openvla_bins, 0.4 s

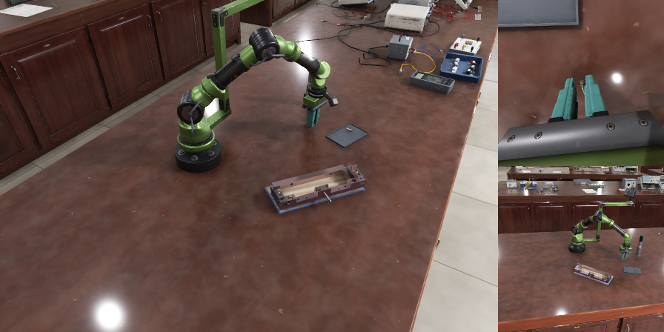R 252 -178 1435, -2 75 66, -68 47 -56, 17. Camera 1572, -2 -77 -63

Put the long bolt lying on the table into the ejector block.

129 140 137 128 128 128 45
